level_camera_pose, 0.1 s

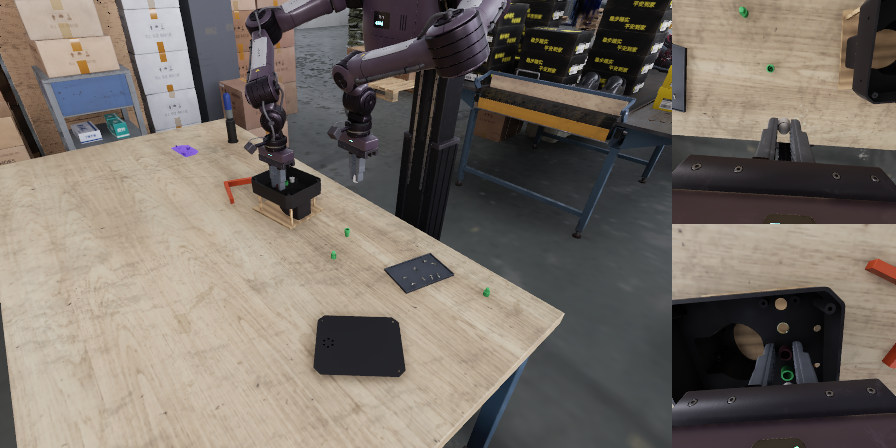R -174 555 1051, -1 100 -1, -76 0 65, 21. L 62 471 951, 0 100 -1, -63 1 78, 15. Base. Camera 1394, 1 55 83, 100 -1 0
R456639513499600499424500565021 L515618488500600499437501578015 B500500500

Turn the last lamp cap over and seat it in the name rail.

R456638513 L515617488499600501437498578000
